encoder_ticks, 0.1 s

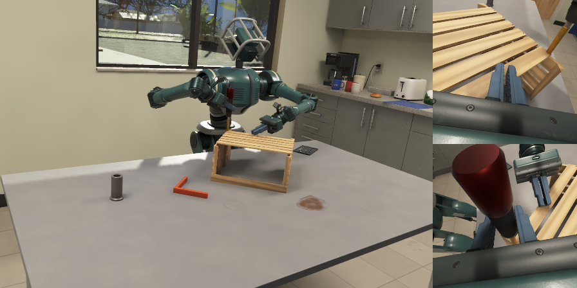R joints 35 77 -16 100 -39 87 -64, 391 -297 264, 3 88 -47, 100 -3 0, 29. L joints 82 7 -91 73 -46 30 -57, 485 -216 168, -3 -93 -37, -100 3 -1, 6. Torso joints 294. Base. Camera 1801 -1319 589, -79 54 -28, 54 84 8
2445,2925,1864,3184,1599,3034,1316,29,2982,2123,1018,2882,1526,2389,1399,6,294,0,0,2048

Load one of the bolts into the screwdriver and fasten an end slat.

2442,2927,1862,3185,1594,3031,1316,0,2982,2121,1014,2877,1525,2391,1400,8,293,0,0,2048
